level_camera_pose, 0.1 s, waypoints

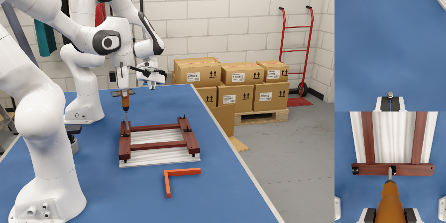R -181 365 1120, 1 100 1, 12 0 -99, 35. L -106 527 1663, 6 83 -56, -70 -36 -62, 2. Camera 618, -1 38 93, 100 3 0
R455591530501600501512500401035 L474632666506583444430464438002

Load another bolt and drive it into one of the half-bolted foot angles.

R455591530503600500512500401000 L484627636509564424413468463000
